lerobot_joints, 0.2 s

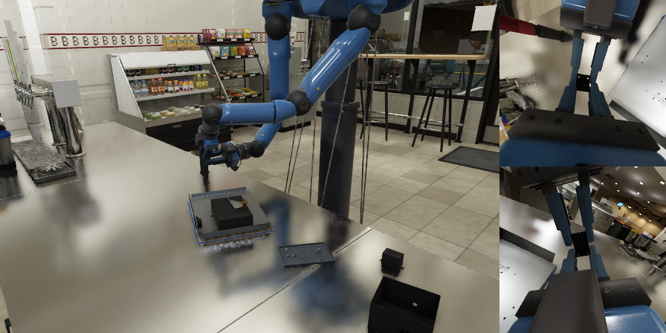R joints -24 -11 83 -108 -42 80, 534 -165 155, 97 -25 -3, -19 -80 57, 27. L joints -25 36 57 36 -87 11, 554 -147 185, -17 -57 -81, 19 78 -59, 26. Torso joints 752. Base. Camera 1241 932 597, -61 -71 -35, -76 65 -3
{"right_j1.pos": -24.4, "right_j2.pos": -10.5, "right_j3.pos": 83.0, "right_j4.pos": -108.3, "right_j5.pos": -41.6, "right_j6.pos": 79.9, "right_grip.pos": 28, "left_j1.pos": -24.7, "left_j2.pos": 36.2, "left_j3.pos": 56.7, "left_j4.pos": 36.1, "left_j5.pos": -87.5, "left_j6.pos": 10.9, "left_grip.pos": 27, "t1.pos": 752.3, "forward.pos": 0.0, "left.pos": 0.0, "turn_left.pos": 0.0}

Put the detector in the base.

{"right_j1.pos": -24.3, "right_j2.pos": -10.5, "right_j3.pos": 83.1, "right_j4.pos": -108.0, "right_j5.pos": -41.4, "right_j6.pos": 79.5, "right_grip.pos": 45, "left_j1.pos": -24.8, "left_j2.pos": 36.2, "left_j3.pos": 56.9, "left_j4.pos": 36.2, "left_j5.pos": -87.5, "left_j6.pos": 10.8, "left_grip.pos": 0, "t1.pos": 752.3, "forward.pos": 0.0, "left.pos": -0.1, "turn_left.pos": 0.0}
